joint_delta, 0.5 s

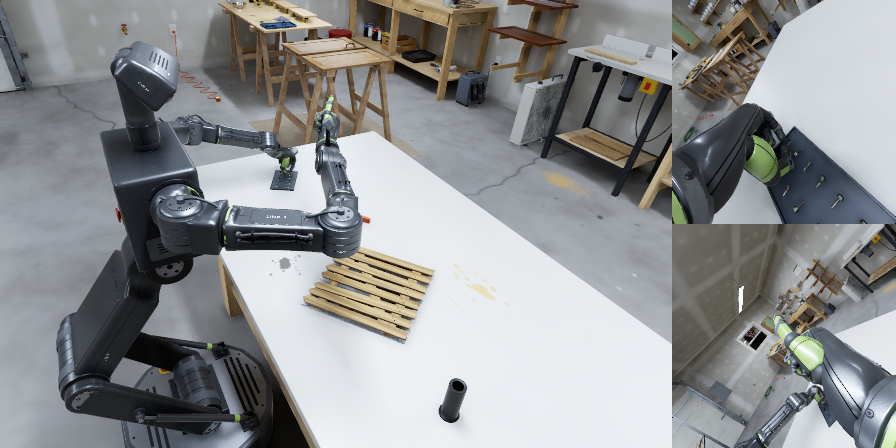R joints 89 33 -90 103 102 9 75, 488 106 435, -26 96 10, 96 25 12, 0, tips 67 94 79, 22 44 75, 5 40 72, -11 38 69, -29 46 75. L joints 53 56 -68 64 37 -46 66, 591 515 7, 9 2 -100, -78 -61 -9, 1, tips 18 -35 107, 18 -58 108, 7 -44 74, -10 -40 66, -21 -39 60. Torso joints 398. Base. Camera -55 -1000 942, 41 70 -59, 88 -48 4

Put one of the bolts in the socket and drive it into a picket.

R502499500499499498500501t497501500i500500496m500501495r500501497l500500499 L493487500481493512503501t500499500i500500500m500500500r500500500l500500500 B500500500
